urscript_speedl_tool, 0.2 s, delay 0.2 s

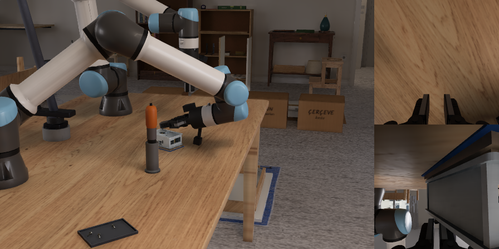R -73 453 1646, -90 27 33, -34 -1 -94, 6. L 8 353 1846, 1 100 0, 71 0 -70, 18. Camera 524, 0 27 96, 100 0 0

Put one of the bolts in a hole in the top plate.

speedl(in_tool([0.005, 0.001, 0.003, 0.00, 0.00, 0.00]), a=5) # right
rq_move(240) # right
speedl(in_tool([0.000, 0.000, 0.000, 0.00, 0.00, 0.00]), a=5) # left
rq_move(201) # left
